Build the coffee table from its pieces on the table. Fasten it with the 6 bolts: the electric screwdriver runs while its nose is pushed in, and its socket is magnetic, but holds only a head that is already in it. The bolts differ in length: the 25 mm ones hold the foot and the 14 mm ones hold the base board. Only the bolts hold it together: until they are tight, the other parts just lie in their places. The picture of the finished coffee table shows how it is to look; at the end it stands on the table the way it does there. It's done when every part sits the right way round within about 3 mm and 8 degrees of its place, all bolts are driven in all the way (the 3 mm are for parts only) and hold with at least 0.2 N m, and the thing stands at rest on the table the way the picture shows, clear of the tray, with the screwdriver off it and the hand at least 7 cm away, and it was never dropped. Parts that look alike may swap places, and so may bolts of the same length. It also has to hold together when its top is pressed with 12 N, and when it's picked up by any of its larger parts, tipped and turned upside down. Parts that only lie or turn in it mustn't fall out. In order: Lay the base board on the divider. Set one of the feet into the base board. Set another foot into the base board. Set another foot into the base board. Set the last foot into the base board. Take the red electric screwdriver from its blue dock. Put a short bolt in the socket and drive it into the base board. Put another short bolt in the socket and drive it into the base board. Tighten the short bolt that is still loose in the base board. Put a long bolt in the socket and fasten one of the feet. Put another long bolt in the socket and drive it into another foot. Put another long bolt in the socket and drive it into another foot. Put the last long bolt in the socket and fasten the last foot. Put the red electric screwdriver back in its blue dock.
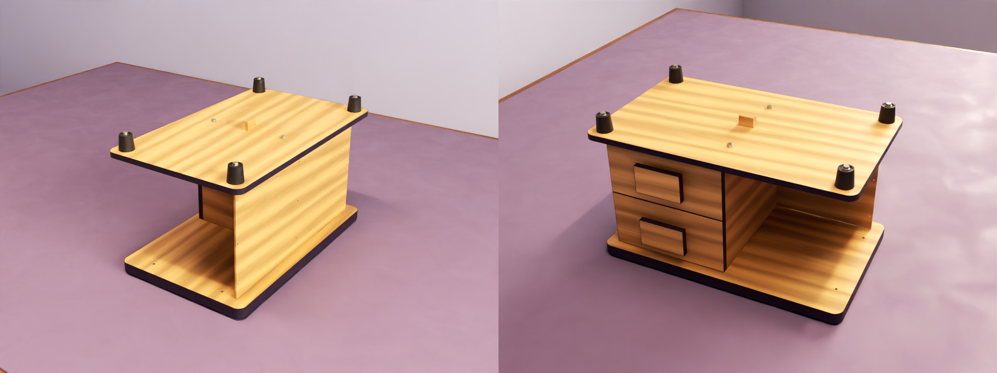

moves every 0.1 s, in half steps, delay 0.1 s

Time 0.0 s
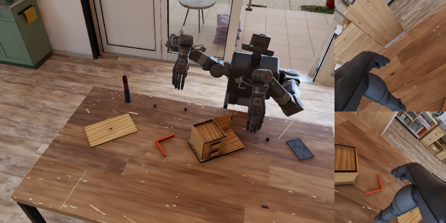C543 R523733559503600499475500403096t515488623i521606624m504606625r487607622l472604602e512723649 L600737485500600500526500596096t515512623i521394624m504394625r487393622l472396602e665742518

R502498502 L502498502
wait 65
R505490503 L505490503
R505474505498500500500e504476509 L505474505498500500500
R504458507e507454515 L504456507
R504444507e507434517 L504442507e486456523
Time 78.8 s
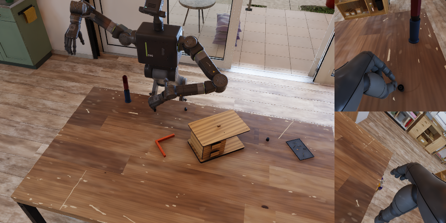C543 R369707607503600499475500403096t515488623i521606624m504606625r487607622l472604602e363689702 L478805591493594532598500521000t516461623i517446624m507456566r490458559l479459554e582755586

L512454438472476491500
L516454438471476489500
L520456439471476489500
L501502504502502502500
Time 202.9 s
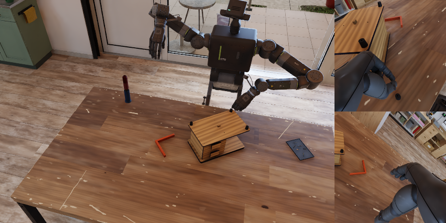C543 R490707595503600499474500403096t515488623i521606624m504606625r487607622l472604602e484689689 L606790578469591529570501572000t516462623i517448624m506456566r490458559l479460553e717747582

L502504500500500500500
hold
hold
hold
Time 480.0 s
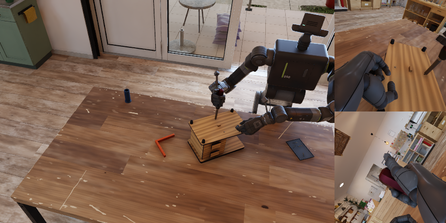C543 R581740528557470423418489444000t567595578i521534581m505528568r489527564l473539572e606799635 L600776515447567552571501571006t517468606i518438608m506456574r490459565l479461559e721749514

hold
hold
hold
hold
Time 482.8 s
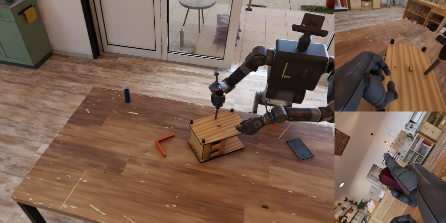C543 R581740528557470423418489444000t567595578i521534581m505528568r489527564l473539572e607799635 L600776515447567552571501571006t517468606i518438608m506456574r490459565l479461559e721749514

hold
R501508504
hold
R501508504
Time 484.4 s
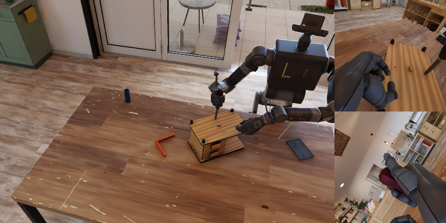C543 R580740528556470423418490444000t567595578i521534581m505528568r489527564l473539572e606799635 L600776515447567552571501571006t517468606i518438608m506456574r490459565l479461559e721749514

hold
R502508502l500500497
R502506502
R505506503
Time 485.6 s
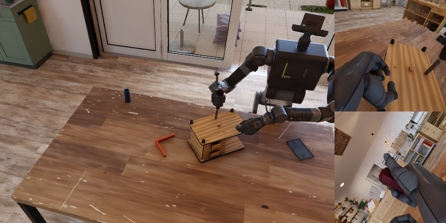C543 R581740528557470423418489444000t568595578i521534581m505528568r489527564l473539572e607799635 L600776515447567552571501571006t517468606i518438608m506456574r490459565l479461559e721749514

R498506502
R498508500
hold
hold
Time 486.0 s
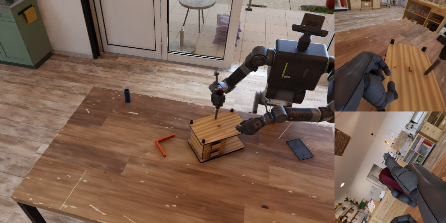C543 R581740528557470423418489444000t568595578i521534581m505528568r489527564l473539572e607799635 L600776515447567552571501571006t517468606i518438608m506456574r490459565l479461559e721749514

hold
hold
hold
hold
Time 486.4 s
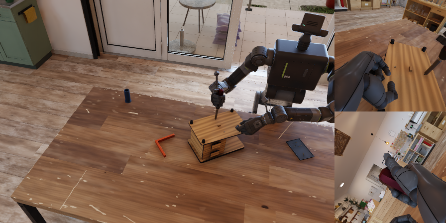C543 R581740528557470423418489444000t568595578i521534581m505528568r489527564l473539572e607799635 L600776515447567552571501571006t517468606i518438608m506456574r490459565l479461559e721749514

hold
hold
hold
R501504504
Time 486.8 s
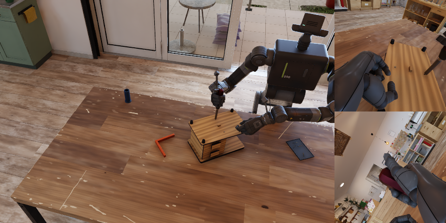C543 R581740528557470423418489444000t568595578i521534581m505528568r489527564l473539572e607799635 L600776515447567552571501571006t517468606i518438608m506456574r490459565l479461559e721749514

R501498504
R499496504
R499494504
R501496504
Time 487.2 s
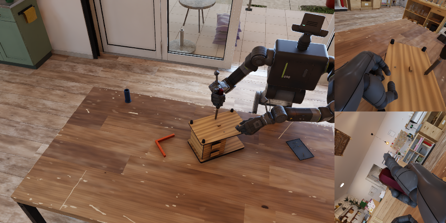C543 R580739528556470423418490444000t568595578i521534581m505528568r489527564l473539572e606799635 L599776515447567552571501571006t517468606i518438608m506456574r490459565l479461559e721749514

hold
R503496505
hold
hold
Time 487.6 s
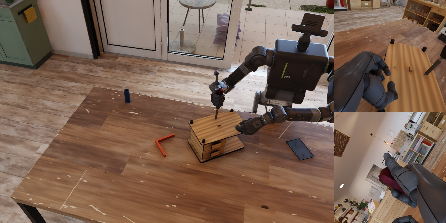C543 R580739528556469423418490444000t567595578i521534581m505528568r489527564l473539572e606799635 L599776515447567552571501571006t517468606i518438608m506456574r490459565l479461559e721749513

hold
hold
hold
hold
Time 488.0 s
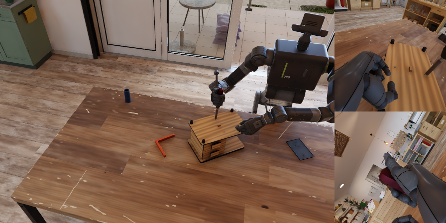C543 R580739528556470423418491444000t567595578i521534581m505528568r489527564l473539572e606798636 L600776515447567552571501571006t517468606i518438608m506456574r490459565l479461559e721749514

hold
hold
hold
hold
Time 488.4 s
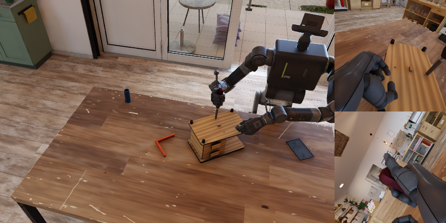C543 R580739528556470423418491444000t567595578i521534581m505528568r489527564l473539572e606798636 L600776515447567552571501571006t517468606i518438608m506456574r490459565l479461559e721749514

hold
hold
hold
hold
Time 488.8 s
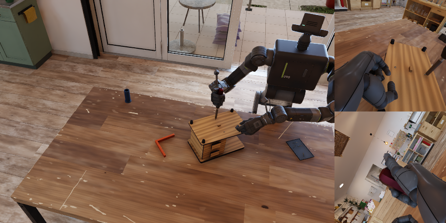C543 R580739528556470423418491444000t567595578i521534581m505528568r489527564l473539572e606798636 L600776515447567552571501571006t517468606i518438608m506456574r490459565l479461559e721749514

hold
hold
hold
hold
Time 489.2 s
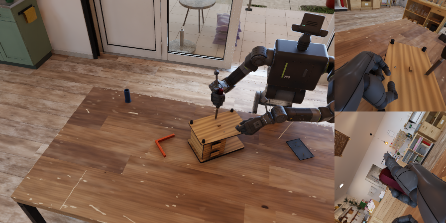C543 R580739528556470423418491444000t567595578i521534581m505528568r489527564l473539572e606798636 L600776515447567552571501571006t517468606i518438608m506456574r490459565l479461559e721749514

hold
hold
hold
hold
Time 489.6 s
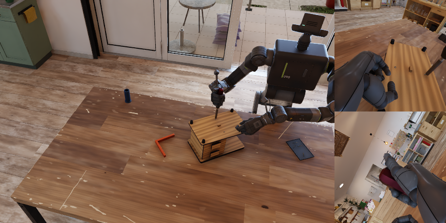C543 R580739528556470423418491444000t567595578i521534581m505528568r489527564l473539572e606798636 L600776515447567552571501571006t517468606i518438608m506456574r490459565l479461559e721749514

hold
hold
hold
hold
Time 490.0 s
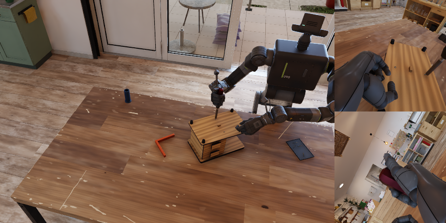C543 R580739528556470423418491444000t567595578i521534581m505528568r489527564l473539572e606798636 L600776515447567552571501571006t517468606i518438608m506456574r490459565l479461559e721749514

hold
hold
hold
hold
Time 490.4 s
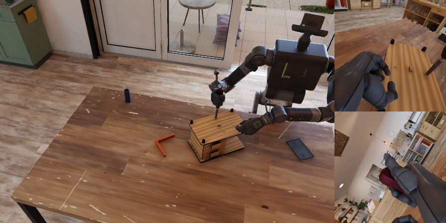C543 R580739528556470423418491444000t567595578i521534581m505528568r489527564l473539572e606798636 L600776515447567552571501571006t517468606i518438608m506456574r490459565l479461559e721749514

hold
hold
hold
hold
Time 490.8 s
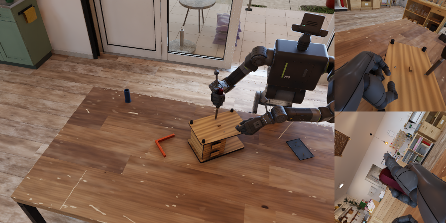C543 R580739528556470423418491444000t567595578i521534581m505528568r489527564l473539572e606798636 L600776515447567552571501571006t517468606i518438608m506456574r490459565l479461559e721749514

hold
hold
hold
R502498502
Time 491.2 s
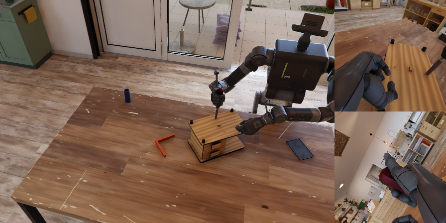C543 R580739528556470423418491444000t567595578i521534581m505528568r489527564l473539572e606798636 L600776515447567552571501571006t517468606i518438608m506456574r490459565l479461559e721749514

R500500498
R497502496
R498504498l500500497
R500504500
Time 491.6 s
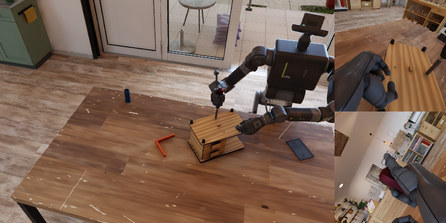C543 R580739528556470423418491444000t567595578i521534581m505528568r489527564l473538572e605798635 L600776515447567552571501571006t517468606i518438608m506456574r490459565l479461559e721749514

R502496502
hold
hold
hold
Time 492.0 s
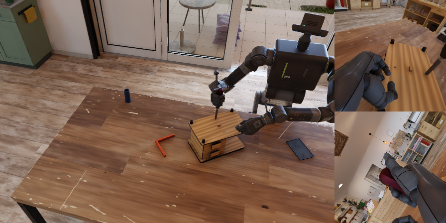C543 R580739527556470423418492444000t567595578i521534581m505528568r489527564l473538572e605798635 L599776515447567552571501571006t517468606i518438608m506456574r490459565l479461559e721749514

hold
hold
hold
hold
